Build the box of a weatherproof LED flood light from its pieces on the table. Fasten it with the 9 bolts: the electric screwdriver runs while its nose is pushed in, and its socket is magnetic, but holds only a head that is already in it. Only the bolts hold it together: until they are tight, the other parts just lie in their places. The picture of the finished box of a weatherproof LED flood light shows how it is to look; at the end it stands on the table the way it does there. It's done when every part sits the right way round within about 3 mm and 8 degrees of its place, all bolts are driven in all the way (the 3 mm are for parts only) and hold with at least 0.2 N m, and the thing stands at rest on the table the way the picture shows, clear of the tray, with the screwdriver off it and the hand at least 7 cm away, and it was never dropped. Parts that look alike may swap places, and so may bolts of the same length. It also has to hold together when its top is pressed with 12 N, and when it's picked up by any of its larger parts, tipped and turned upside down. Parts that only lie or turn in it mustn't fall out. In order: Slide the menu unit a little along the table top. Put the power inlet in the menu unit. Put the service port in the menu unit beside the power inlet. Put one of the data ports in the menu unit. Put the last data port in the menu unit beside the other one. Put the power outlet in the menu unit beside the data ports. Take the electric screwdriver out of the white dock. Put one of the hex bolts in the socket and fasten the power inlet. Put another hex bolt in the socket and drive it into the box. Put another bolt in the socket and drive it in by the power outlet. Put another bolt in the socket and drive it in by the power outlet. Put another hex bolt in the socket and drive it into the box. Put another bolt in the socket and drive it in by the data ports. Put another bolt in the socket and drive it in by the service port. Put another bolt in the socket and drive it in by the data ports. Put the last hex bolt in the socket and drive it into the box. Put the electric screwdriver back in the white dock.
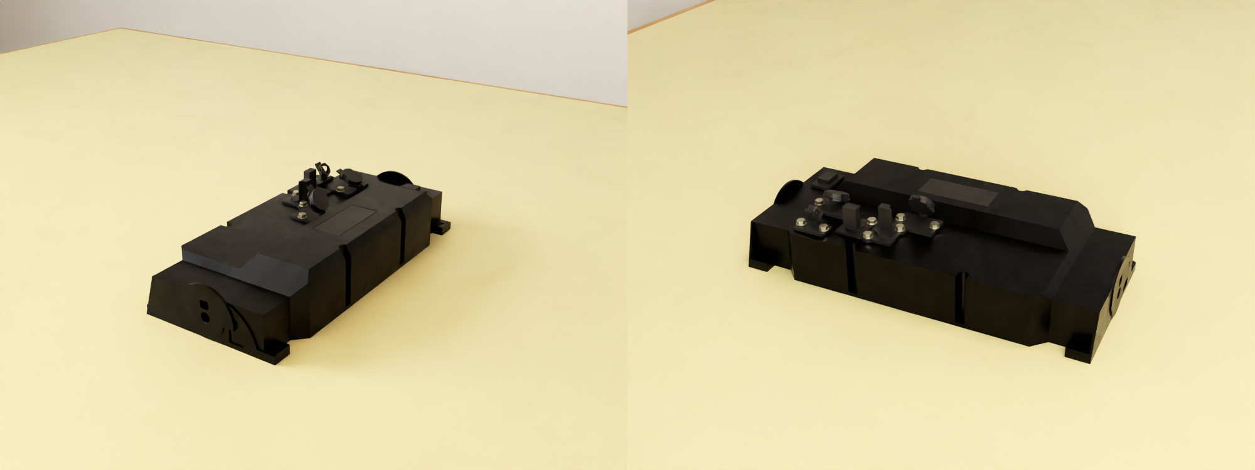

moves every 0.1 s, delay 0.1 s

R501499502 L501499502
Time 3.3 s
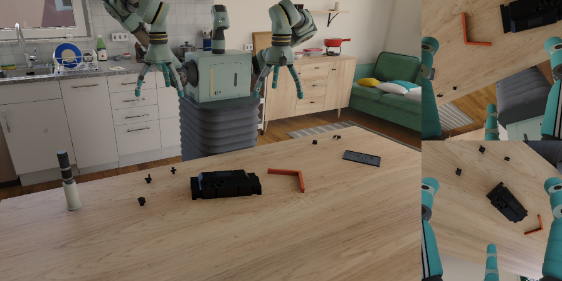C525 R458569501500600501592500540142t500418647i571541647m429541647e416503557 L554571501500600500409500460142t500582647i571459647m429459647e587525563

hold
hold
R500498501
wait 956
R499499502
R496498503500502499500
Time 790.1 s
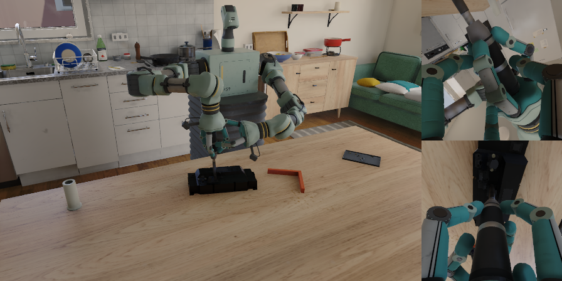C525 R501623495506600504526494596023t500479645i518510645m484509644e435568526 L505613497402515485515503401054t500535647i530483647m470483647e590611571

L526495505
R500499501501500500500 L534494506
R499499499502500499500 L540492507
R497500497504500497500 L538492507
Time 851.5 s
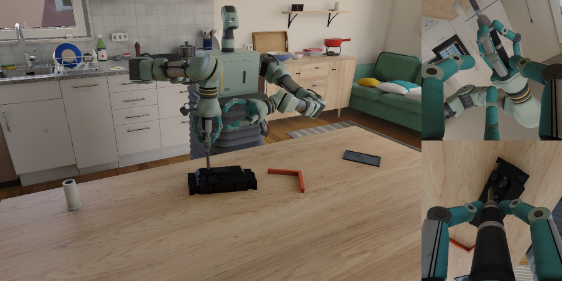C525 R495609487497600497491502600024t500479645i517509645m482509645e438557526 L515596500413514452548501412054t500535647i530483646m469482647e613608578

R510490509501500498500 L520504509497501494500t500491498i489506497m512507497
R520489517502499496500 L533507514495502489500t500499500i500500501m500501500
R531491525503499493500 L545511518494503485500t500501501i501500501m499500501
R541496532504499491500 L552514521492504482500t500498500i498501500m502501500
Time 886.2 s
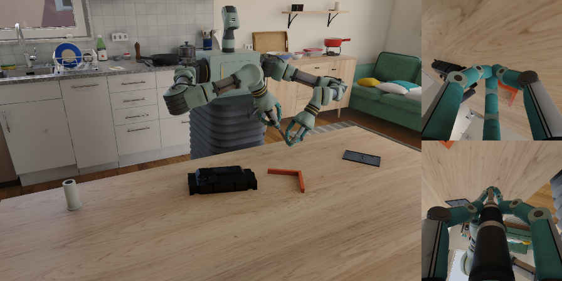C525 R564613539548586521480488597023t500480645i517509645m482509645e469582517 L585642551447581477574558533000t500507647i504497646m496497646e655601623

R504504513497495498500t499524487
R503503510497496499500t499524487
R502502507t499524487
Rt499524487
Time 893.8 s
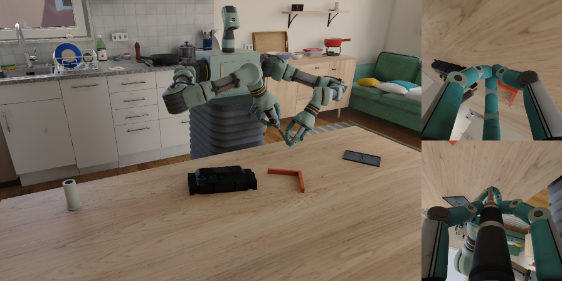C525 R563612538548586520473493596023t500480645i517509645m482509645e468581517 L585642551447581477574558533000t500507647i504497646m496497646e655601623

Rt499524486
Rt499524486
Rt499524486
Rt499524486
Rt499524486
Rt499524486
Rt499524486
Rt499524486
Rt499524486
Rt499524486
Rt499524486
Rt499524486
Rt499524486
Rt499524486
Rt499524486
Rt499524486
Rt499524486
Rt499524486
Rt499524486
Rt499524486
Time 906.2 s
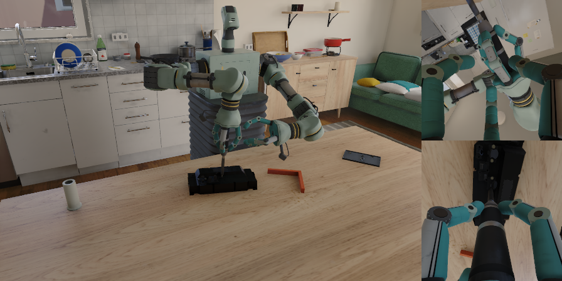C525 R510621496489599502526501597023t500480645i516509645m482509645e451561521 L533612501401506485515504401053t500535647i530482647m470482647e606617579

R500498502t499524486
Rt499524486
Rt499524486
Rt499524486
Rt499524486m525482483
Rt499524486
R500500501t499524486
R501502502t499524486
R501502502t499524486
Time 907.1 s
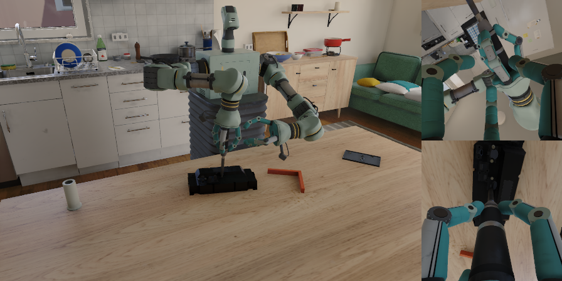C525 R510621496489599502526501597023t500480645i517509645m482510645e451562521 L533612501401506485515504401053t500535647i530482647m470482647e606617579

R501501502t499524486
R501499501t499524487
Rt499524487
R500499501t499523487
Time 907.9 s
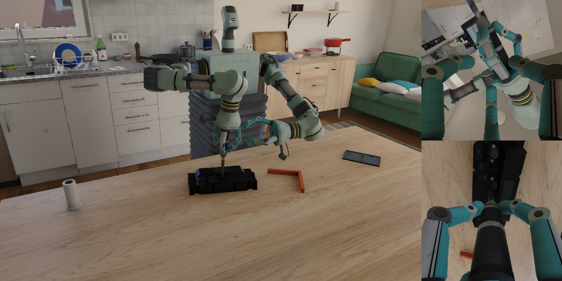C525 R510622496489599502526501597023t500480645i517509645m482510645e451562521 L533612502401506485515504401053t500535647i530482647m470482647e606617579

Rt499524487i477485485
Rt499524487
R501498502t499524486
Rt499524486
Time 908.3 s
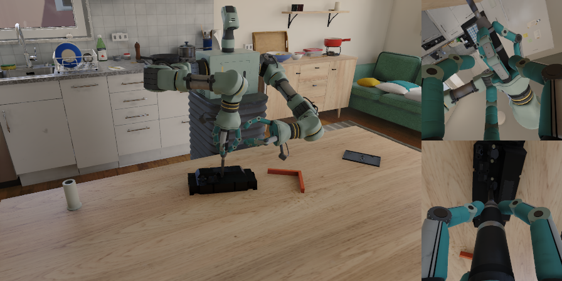C525 R510622496489599502526501597023t500480645i517509645m482510645e451562521 L533612501401506485515504401053t500535647i530482647m470482647e606617579

Rt499524487
Rt499524487
Rt499523487
Rt499523487
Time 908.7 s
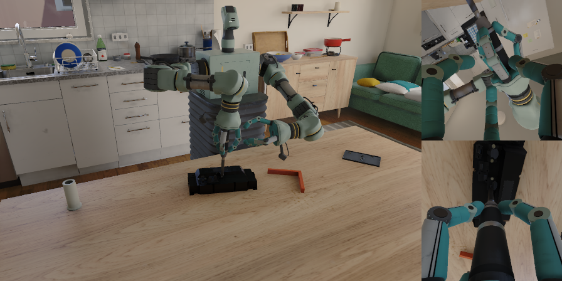C525 R510622496488599502526501597023t500480645i517509645m482510645e451562521 L533612501401506485515504401053t500535647i530482647m470482647e606617579

Rt499524487
Rt499524487
Rt499524487
Rt499523487
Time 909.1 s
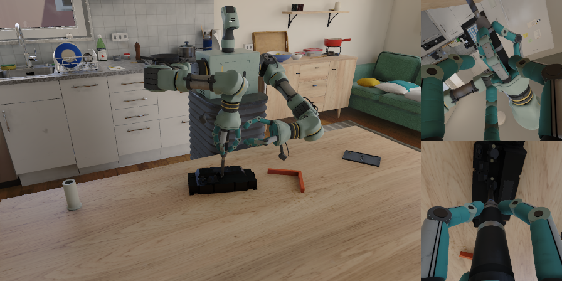C525 R510622496488599502526501597023t500480645i517509645m482510645e451562521 L533612501401506485515504401053t500535647i530482647m470482647e606617579

Rt499524487
Rt499524487i477486485
Rt499524487
Rt499523487
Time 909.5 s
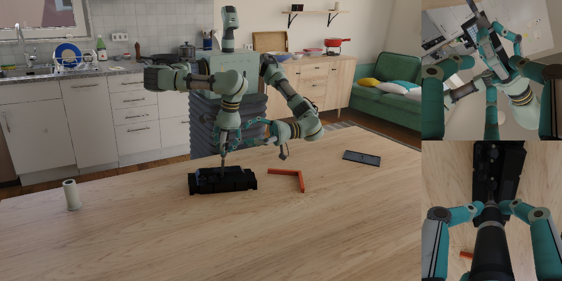C525 R510622496488599502526501597023t500480645i517509645m482510645e451562521 L533612501401506485515504401053t500535647i530482647m470482647e606617579

Rt499524487 L497498501
Rt499524487 L492499500
Rt499524487 L484499499
Rt499524487 L477499497
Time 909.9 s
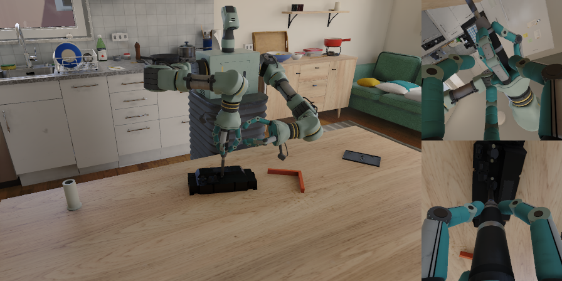C525 R510622496488599502526501597023t500480645i517509645m482510645e451562521 L531612501401506485515504401053t500535647i530482647m470482647e606617579

Rt499524487 L472500497
Rt499524487 L469501496
Rt499524487 L470500497
Rt499524487 L472499498
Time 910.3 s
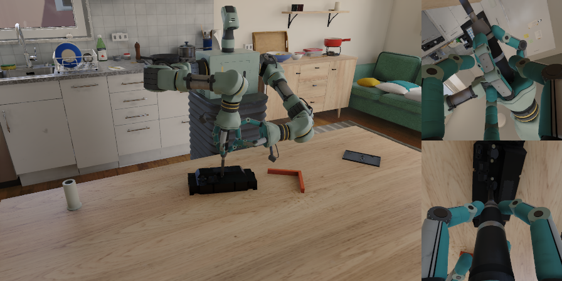C525 R510622496488599502526501597023t500480645i517509645m482510645e451562521 L522613499401506485515504401053t500535647i530482647m470482647e600617576

Rt499524487 L477499499
Rt499524487 L481499500
Rt499524487 L487499500
Rt499524487 L491499501
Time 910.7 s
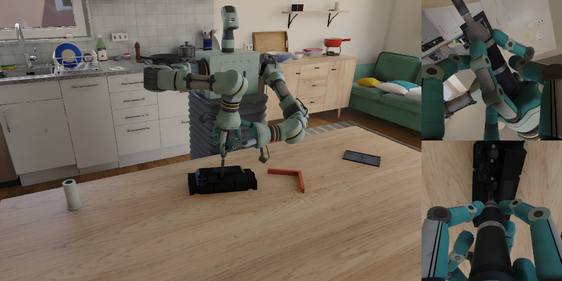C525 R510622496489599502526501597023t500480645i517509645m482510645e451562521 L514613498401506485515504401053t500535647i530482647m470482647e594617574

Rt499524487 Lm499501500
Rt499524487 L498498502
Rt499524487 Lm498501500
Rt499524487 Lt500497499i497502499m503503499
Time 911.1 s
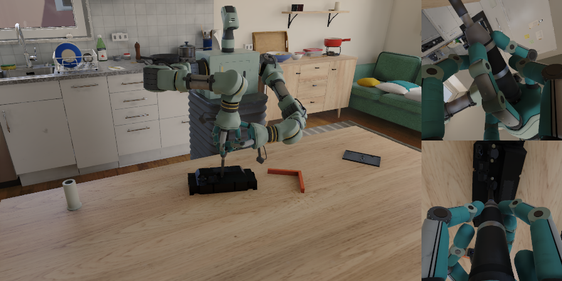C525 R510622496489599502526501597023t500480645i517509645m482510645e451562521 L512614498401505485515504401053t500535647i530482647m471482647e593617574

Rt499523487 L500498501t500489497i487508496m513508496
Rt499523487 Lt500480493i476514490m523514490
Rt499524487 Lt500476490i472516485m527516485
Rt499524487 Lt500503501i508496503m492497503
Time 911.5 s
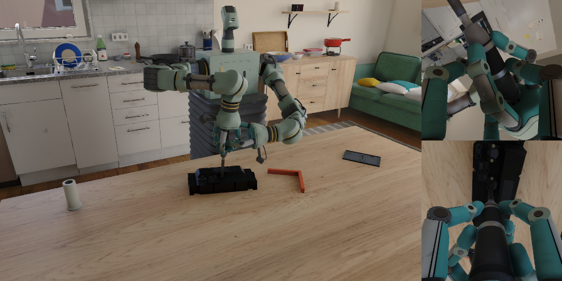C525 R510622496489599502526501597023t500480645i517509645m482510645e451562521 L512613498401505485515504401031t500528645i517488643m483487643e592617574

Rt499524487 Li511497505m493500505
Rt499523487 L500499502t500498500i506502504m494502504
Rt499524487 Lt500487496i487510495m512510495
Rt499524487 Lt500478491i473516484m524516485
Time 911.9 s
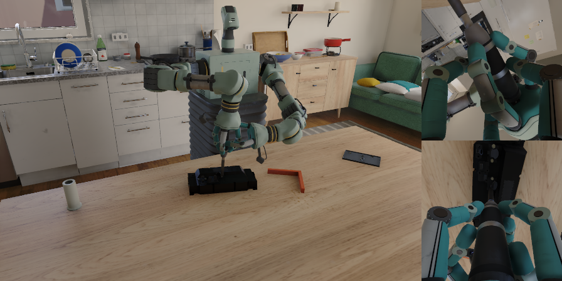C525 R510622496489599502526501597023t500480645i517509645m482510645e451562521 L512614498401506485515504401037t500530646i522487646m480487646e592617574

Rt499524487 Lt500476490i473516483m526517483
Rt499523487 Lt500474489i480516487m521517486
Rt499523487 L499498501t500473488i489516492m511516491
Rt499523487 Li493517493m509517492
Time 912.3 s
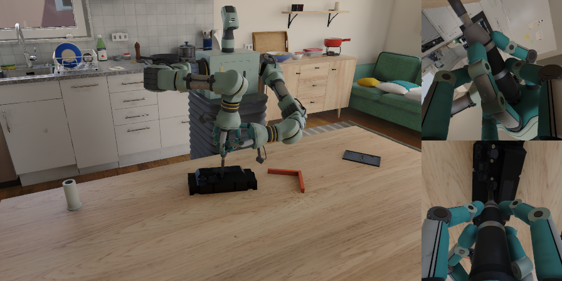C525 R510622496488599502526501597023t500480645i516509645m482509645e451562521 L512614498401506485515504401020t500528646i507489641m493489641e592617574

Rt499523487 Lt500475489i493518492m508518491
Rt499523487 Li494519492m508519491
Rt499523487
Rt499523487 Lt500475488i495520492m507519491
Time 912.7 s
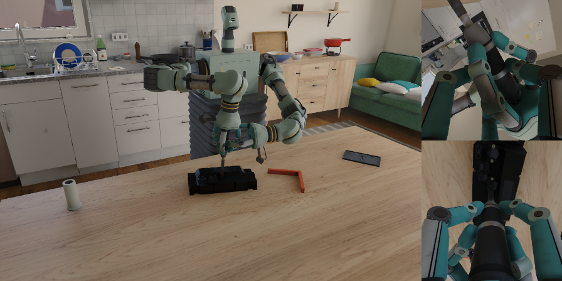C525 R510622496489599502526501597023t500480645i517509645m482509645e451562521 L512614498401506485515504401020t500528646i507489642m493489641e592617574

Rt499523487 Li496520492m506519491
Rt499523487 Lt500474488i497520493m506519492
Rt499523487 Lm505520492
Rt499523487m525482482 Li498521493m504520492
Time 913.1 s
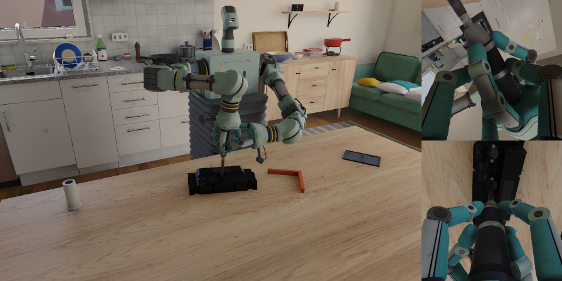C525 R510622496489599502526501597023t500480645i517509645m482509645e451562521 L512614498401506485515504401020t500528646i507489642m493489641e592617574

Rt499523487 L499499502i499521494m504520493
R501499502t499523487 Lt500474487i500521494m503520493
R501500502t499523487 L499501502
R501502502t499523487 L500502502t500473487i501522494m502520493
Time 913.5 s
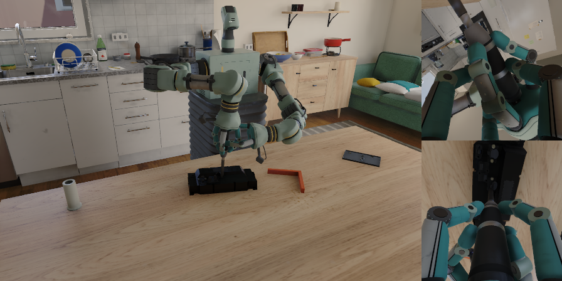C525 R510622496489599502526501597023t500480645i517509645m482509645e451563521 L512614498401506485515504401020t500529646i507490642m493490642e592617574

Rt499523488 Li502522495
R500502502t499523488 L500502501i503521495m501521493
R500502502t499523487 L499502501
Rt499523487
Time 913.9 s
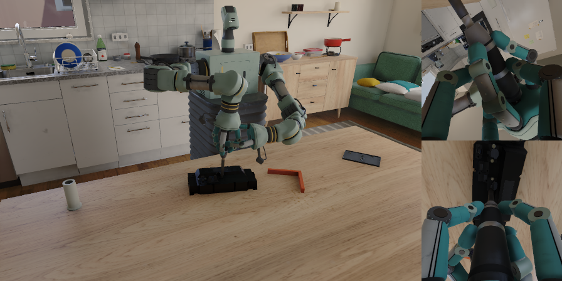C525 R510623496489599502526501597023t500480645i517509645m482509645e451563521 L512614498401505485515503401020t500529646i506490642m492490642e592617574

Rt499523487 L499502502
R501501502t499523487
Rt499523487 Lt500472486
R501501502t499523487 Li504521495
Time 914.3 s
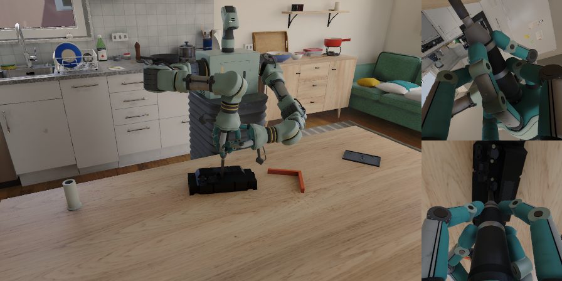C525 R510623496489599502526501597023t500480645i517509645m482509645e451563521 L512614498401505485515503401020t500529646i507490642m492490642e592618574

Rt499523487
Rt499523487
Rt499523487
R501501502t499523487
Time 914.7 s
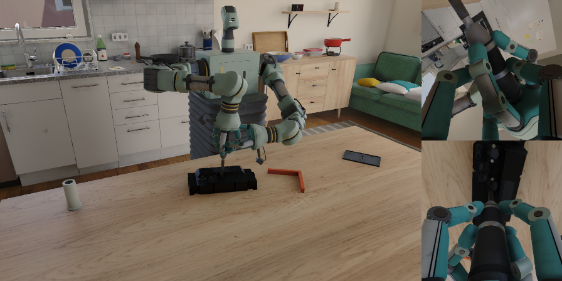C525 R510623496489599502526501597023t500480645i517509645m482509645e451563521 L512615498401505485515503401020t500529646i507490642m492490642e592618574

Rt499523487 L500501501i504520496
Rt499523487
Rt499523487
Rt499523487
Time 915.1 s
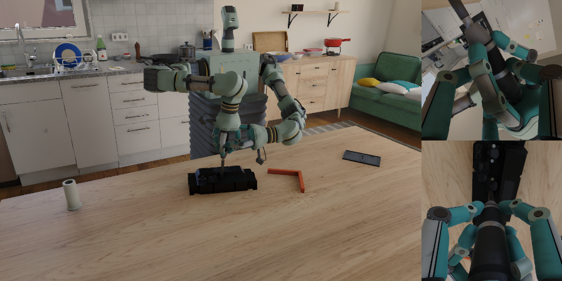C525 R510623496489599502526501597023t500480645i517509645m482509645e451563521 L512615498401505485515503401020t500529646i507490642m492490642e592618574

Rt499523487 Li505521496
Rt499523487 Lm502520494
Rt499523487
R501501502t499523487
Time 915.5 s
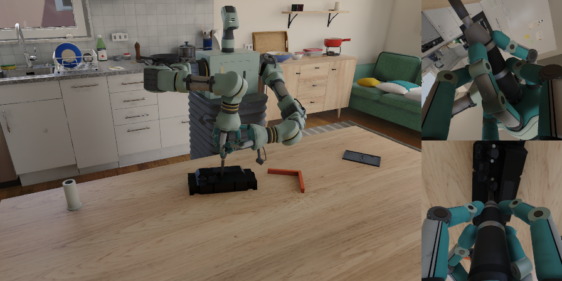C525 R510623496489599502526501597023t500480645i517509645m482509645e451563521 L512615498401505485515503401020t500529646i507490642m492490642e592618574

Rt499523487 Lm502520493
R501501503t499523487 L499501501
Rt499523487
R500501503t499523487
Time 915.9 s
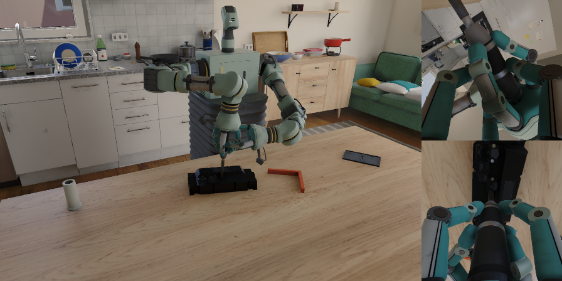C525 R510623496489599502526501597023t500480645i517508645m483509645e451563521 L512615498401505485515504401020t500529646i507490642m492490642e592618574

Rt499523487 L499501502
R500501502t499523487
Rt499523487
Rt499523487
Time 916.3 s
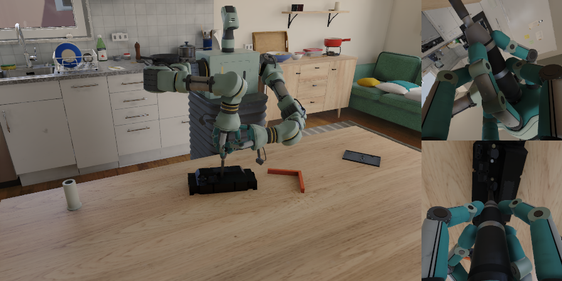C525 R510624496489599502526501597023t500480645i517508645m483509645e451563521 L512615498401505485515504401020t500529646i507490642m492490642e592618574

R501501502t499523487
Rt499523487 L500501501
Rt499523487
Rt499523487
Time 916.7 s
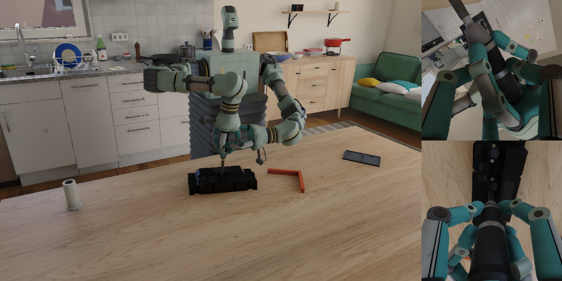C525 R510624496489599502526501597023t500480645i517508645m483509645e451564521 L512615498401505485515504401020t500529646i507490642m492490642e592618574

R500501502t499523487
Rt499523487 L499501501
R500502502t499523487i477487485m524481482 Li504521495
Rt499523487 Lt500475490i485515486m516514486
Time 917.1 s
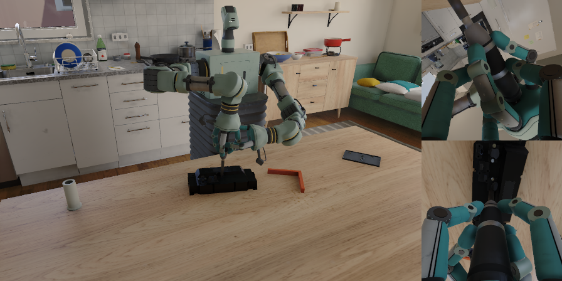C525 R510624496489599502526501597023t500479645i517508645m483510645e451564521 L512615498401505485516504401020t500529645i508490643m492490643e592618574

R501501502t499523487
Rt499523487
Rt499523487 Lm513515488
Rt499523487i477487485 Li487516488m513516488
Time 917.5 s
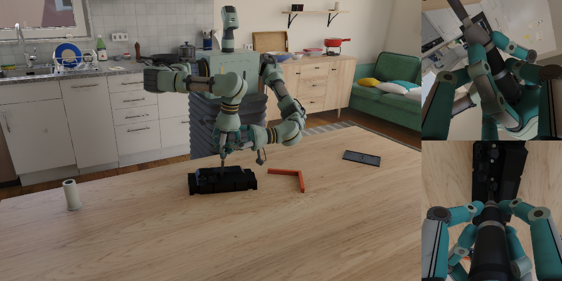C525 R510624496489599502526501597023t500479645i517508645m483510645e451564521 L512615498401505485515503401020t500528646i506489642m493489642e592618574

Rt499523487 Lt500475489
Rt499523487
Rt499523487
Rt499523487 Li488516488
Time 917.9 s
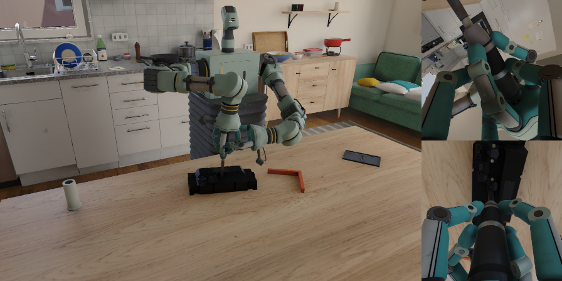C525 R510624496489599502526501597023t500479645i517508645m483510645e451564521 L512615498401505485516503401020t500528646i506489642m493489642e592618574

Rt499523487
Rt499523487m523480482 Li488517488
Rt499523487
Rt499523487 Lm512517488
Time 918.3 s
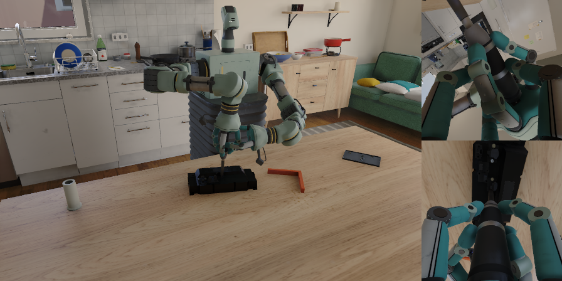C525 R510624496489599502526501597023t500479645i517508645m483509645e451564521 L512615498401505485516503401020t500528646i506489642m493489642e592618574

Rt499523487
Rt499523487
Rt499523487
Rt499523487
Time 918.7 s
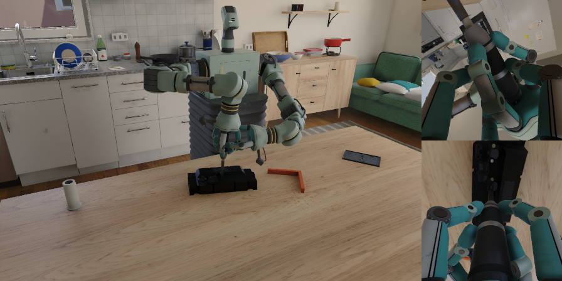C525 R510624496489599502526501597023t500479645i517508645m483509645e451564521 L512615498401505485515503401020t500528646i506489642m493489642e592618574

Rt499523487i477488485 Li489517488
R501499502t499523487 L500499502
R501496502t499523487 L500495502
R501495502t499523487 L500494502
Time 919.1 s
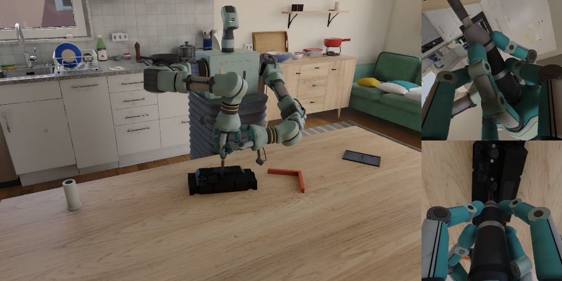C525 R510624496489599502526501597023t500479645i517508645m483509645e451564521 L512615498401505485515503401020t500528646i506489642m493489642e592618574

R501496502t499523487 Li489518489m511517489
Rt499523487 Lm511518489
Rt499523487 Lt500474488
Rt499523487
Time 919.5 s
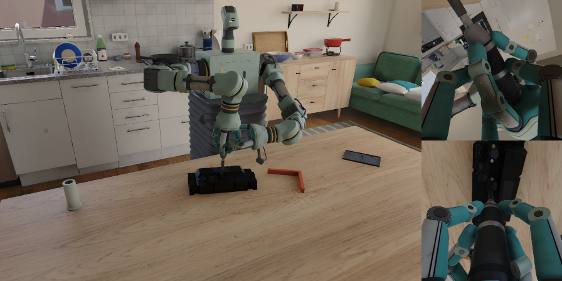C525 R510623496489599502526501597023t500479645i517508645m483509645e451563521 L512614498401506485515504401020t500528646i506489642m493489642e592617574

Rt499523487m524481483
Rt499523487 Lm510518489
Rt499523487 Li489518489
Rt499524487
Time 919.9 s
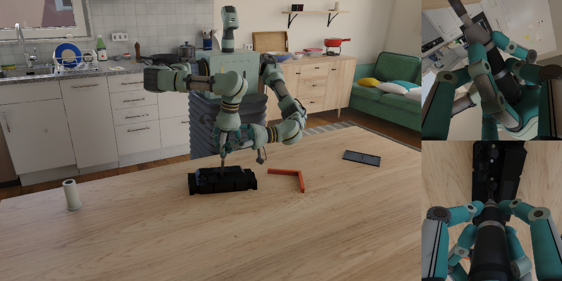C525 R510623496489599502526501597023t500479645i517508645m482509645e451563521 L512614498401506485515504401020t500528646i506489642m493489642e592617574

Rt499518491i482490490m519486488
Rt500506497i494496497m507494497 Li490518489
Rt500499500i501500500m499500500
Rt500498500i502501500m498501500
